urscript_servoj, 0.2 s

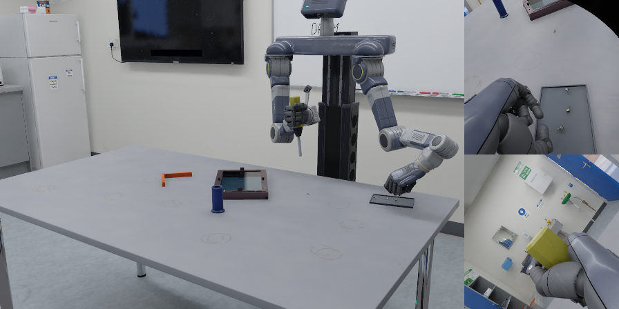R joints -41 25 -11 86 104 41 -18, 546 165 341, 63 76 15, 76 -65 7, 0, tips 36 64 102, 20 35 71, 5 34 71, -9 29 68, -21 28 66. L joints 60 38 -12 56 42 -116 -86, 358 447 39, -28 -19 -94, -60 80 2, 1, tips 18 -35 106, 19 -59 108, 6 -43 74, -10 -40 66, -22 -39 60. Torso joints 586. Base. Camera 1998 937 602, -78 -58 -24, -59 81 -2
servoj([-0.7172, 0.4381, -0.1998, 1.4947, 1.8200, 0.7077, -0.3175]) # right
rq_move(255) # right
set_thumb([0.036, 0.064, 0.102]) # right
set_index([0.020, 0.035, 0.071]) # right
set_middle([0.005, 0.034, 0.071]) # right
set_ring([-0.009, 0.029, 0.068]) # right
set_little([-0.021, 0.028, 0.066]) # right
servoj([1.0442, 0.6594, -0.2140, 0.9769, 0.7404, -2.0161, -1.5085]) # left
rq_move(252) # left
set_thumb([0.018, -0.035, 0.106]) # left
set_index([0.019, -0.059, 0.108]) # left
set_middle([0.006, -0.043, 0.074]) # left
set_ring([-0.010, -0.040, 0.066]) # left
set_little([-0.022, -0.039, 0.060]) # left
set_torso([0.586])
set_base([0.000, 0.000, 0.0000])

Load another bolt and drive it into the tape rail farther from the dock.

servoj([-0.7186, 0.4391, -0.1982, 1.5005, 1.8357, 0.7104, -0.3383]) # right
set_thumb([0.033, 0.074, 0.096]) # right
set_index([0.021, 0.044, 0.053]) # right
set_middle([0.005, 0.046, 0.057]) # right
set_ring([-0.010, 0.043, 0.052]) # right
set_little([-0.022, 0.041, 0.045]) # right
servoj([1.0942, 0.5414, -0.1875, 1.1650, 0.7717, -1.9628, -1.2994]) # left
set_thumb([0.018, -0.036, 0.106]) # left
set_little([-0.021, -0.039, 0.060]) # left
